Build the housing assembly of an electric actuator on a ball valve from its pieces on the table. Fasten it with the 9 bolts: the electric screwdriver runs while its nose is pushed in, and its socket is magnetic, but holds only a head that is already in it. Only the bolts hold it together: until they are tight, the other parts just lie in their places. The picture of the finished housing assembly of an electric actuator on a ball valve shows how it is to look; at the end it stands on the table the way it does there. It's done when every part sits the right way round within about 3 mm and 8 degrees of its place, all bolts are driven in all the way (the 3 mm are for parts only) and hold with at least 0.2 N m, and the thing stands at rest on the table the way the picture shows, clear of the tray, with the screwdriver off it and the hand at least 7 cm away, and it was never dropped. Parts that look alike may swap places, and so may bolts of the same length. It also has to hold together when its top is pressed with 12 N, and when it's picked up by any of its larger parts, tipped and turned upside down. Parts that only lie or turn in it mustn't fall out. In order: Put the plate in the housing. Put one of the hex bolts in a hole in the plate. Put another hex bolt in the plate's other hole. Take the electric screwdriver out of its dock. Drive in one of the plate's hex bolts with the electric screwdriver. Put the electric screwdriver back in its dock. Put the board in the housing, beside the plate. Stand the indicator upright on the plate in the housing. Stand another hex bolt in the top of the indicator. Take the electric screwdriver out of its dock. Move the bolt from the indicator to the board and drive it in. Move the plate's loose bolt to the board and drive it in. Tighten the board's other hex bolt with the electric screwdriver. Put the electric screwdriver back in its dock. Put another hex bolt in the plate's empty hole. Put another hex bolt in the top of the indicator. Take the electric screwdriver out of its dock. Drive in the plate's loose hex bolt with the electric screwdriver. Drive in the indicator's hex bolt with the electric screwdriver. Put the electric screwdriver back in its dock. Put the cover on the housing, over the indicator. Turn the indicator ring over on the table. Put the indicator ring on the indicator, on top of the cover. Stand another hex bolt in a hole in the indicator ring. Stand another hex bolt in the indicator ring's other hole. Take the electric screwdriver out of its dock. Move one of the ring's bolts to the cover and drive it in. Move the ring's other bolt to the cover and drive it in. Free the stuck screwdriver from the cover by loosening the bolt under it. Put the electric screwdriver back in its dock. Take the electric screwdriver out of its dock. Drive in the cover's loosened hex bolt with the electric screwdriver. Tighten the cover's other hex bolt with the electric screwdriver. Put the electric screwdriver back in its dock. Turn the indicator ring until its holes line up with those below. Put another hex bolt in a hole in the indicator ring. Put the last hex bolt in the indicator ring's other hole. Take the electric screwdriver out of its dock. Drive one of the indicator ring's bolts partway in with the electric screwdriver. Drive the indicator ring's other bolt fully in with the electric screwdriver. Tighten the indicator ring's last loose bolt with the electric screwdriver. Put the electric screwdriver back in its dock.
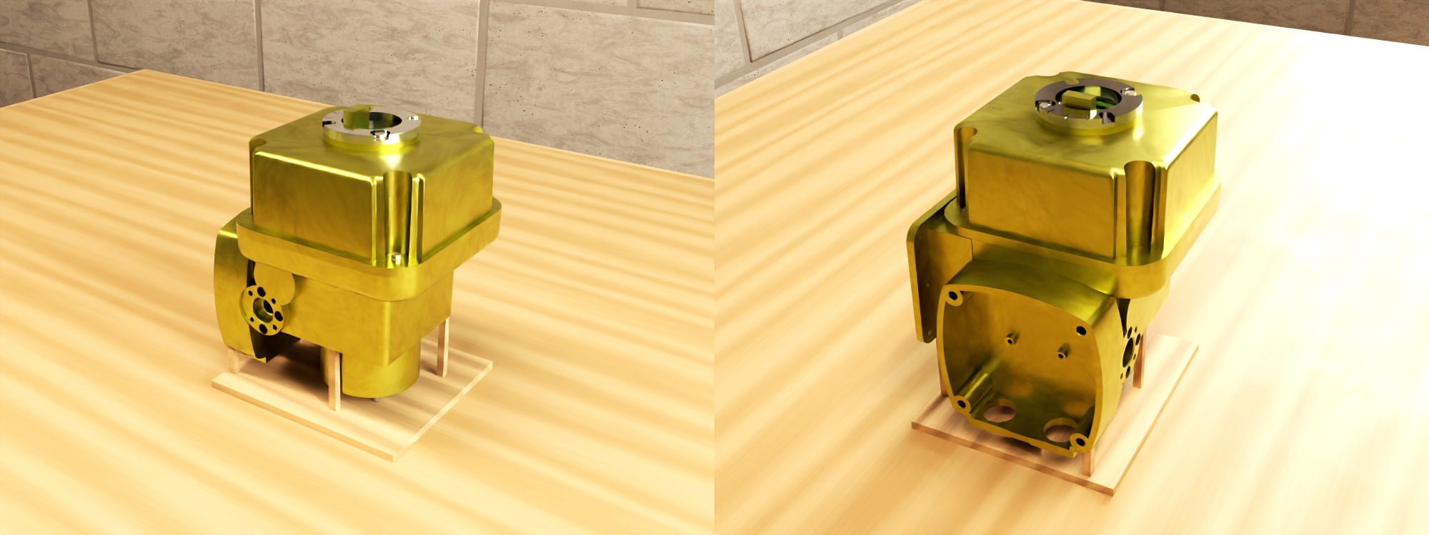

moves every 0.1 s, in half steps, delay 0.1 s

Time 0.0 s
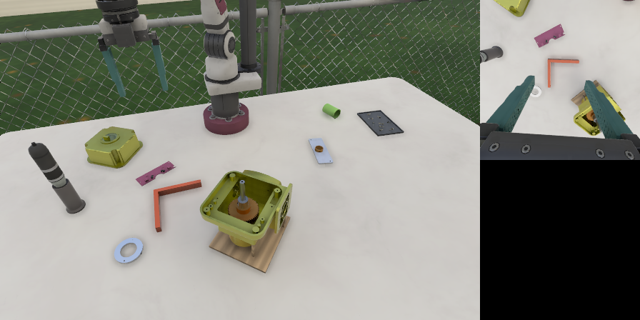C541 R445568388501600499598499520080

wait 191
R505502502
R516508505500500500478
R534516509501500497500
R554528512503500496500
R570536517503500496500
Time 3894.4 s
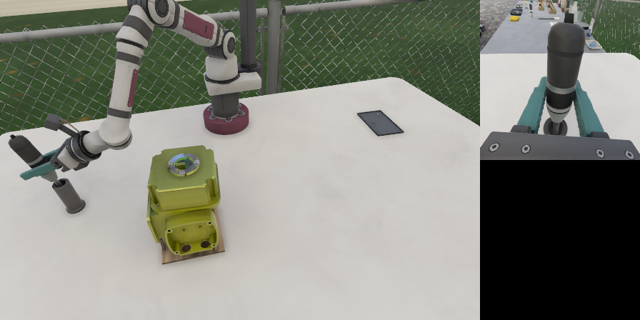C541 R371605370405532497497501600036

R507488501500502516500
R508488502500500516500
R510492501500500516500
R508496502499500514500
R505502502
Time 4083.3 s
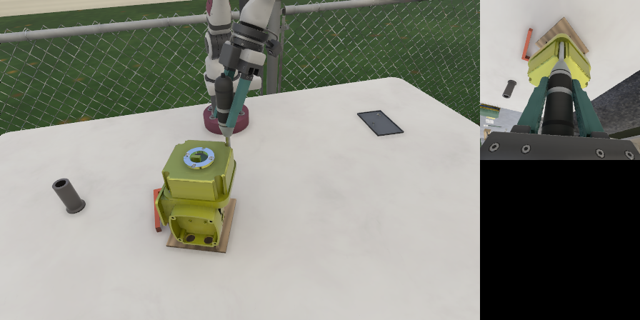C541 R489576369466591475558499419036

hold
hold
hold
hold
hold
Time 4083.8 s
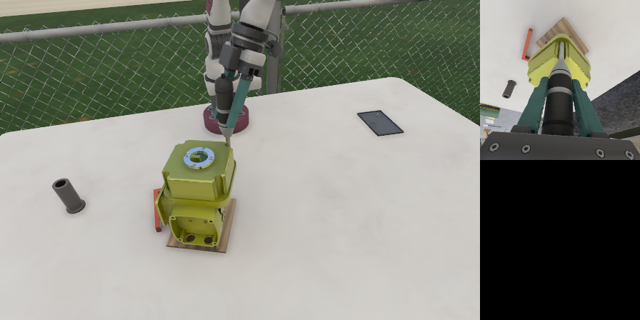C541 R489576369466591475558499419036

hold
hold
hold
R500504500
hold
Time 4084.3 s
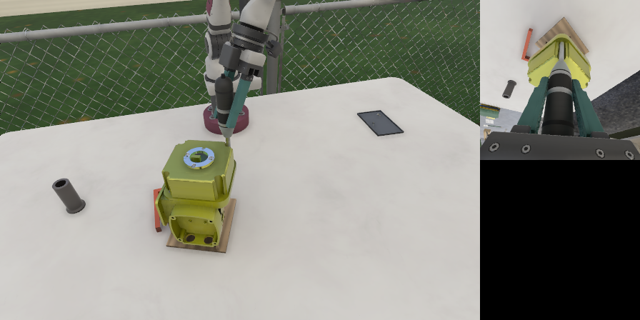C541 R489576369466591475558499419036

hold
R500504500
hold
R498506501
hold
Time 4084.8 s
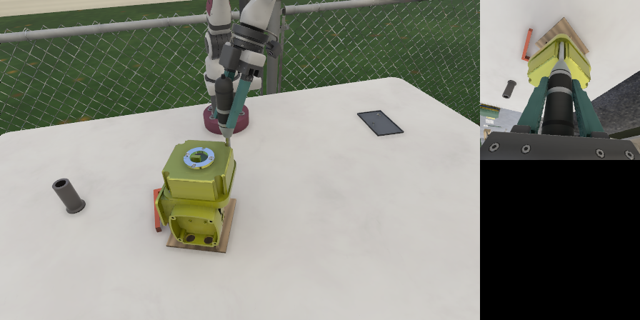C541 R489577369466591475558499419036

R500504500
hold
hold
hold
hold
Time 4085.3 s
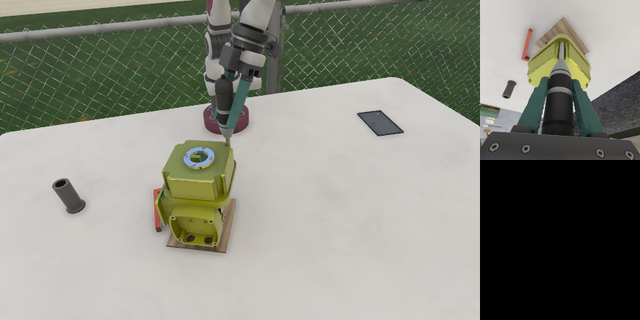C541 R489577369466591475558499419036

R499504503
hold
R500506500
hold
hold
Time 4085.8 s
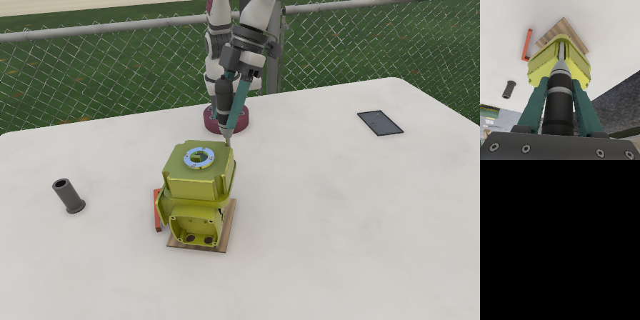C541 R489577369466591475558499419036

hold
hold
hold
hold
hold
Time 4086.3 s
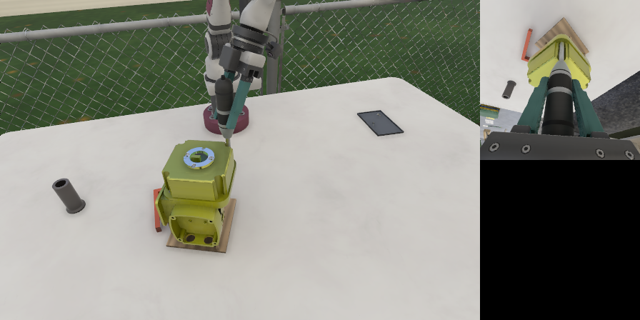C541 R489577369466591475558499419036

hold
hold
hold
R500502500
R500498500
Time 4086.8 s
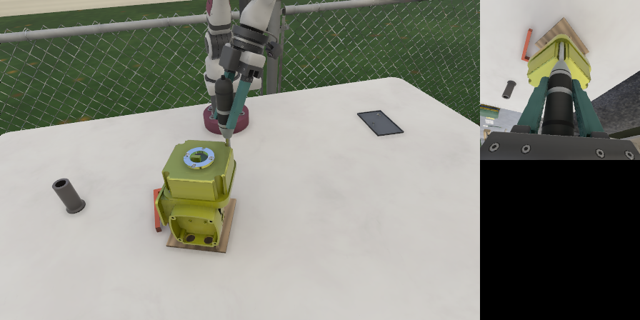C541 R489577369466591475558499419036

R501496502
R501496502
R500496500
R500496500
hold
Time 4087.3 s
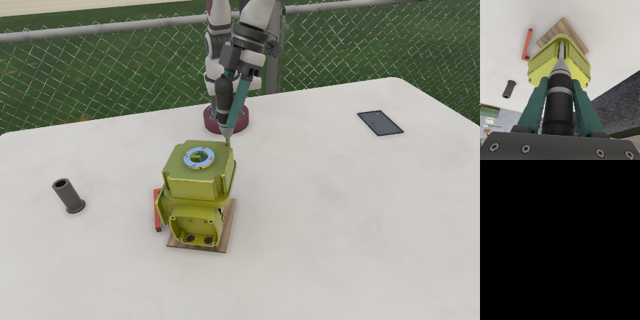C541 R489577369466591475558499419036

hold
hold
hold
hold
hold
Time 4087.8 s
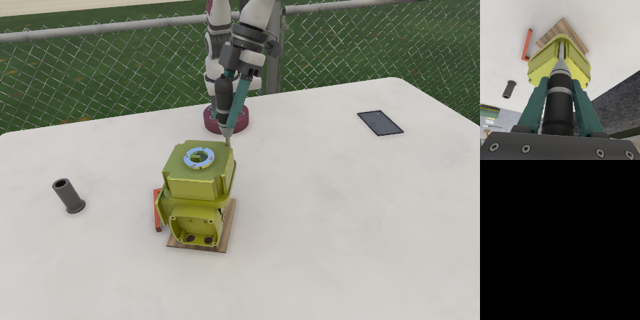C541 R489577369466591475558499419036

hold
hold
hold
hold
hold
